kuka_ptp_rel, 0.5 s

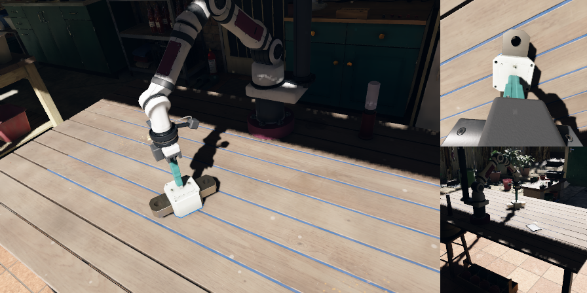R joints 7 42 90 -15 56 7, 449 -57 87, 0 0 -100, -49 -87 0, 0. Camera 872 454 650, -63 -51 -59, -54 83 -14

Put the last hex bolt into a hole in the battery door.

PTP_REL {A1 -0.15, A2 -0.08, A3 0.11, A4 0.23, A5 0.17, A6 -2.03}
GRIP(1.2)
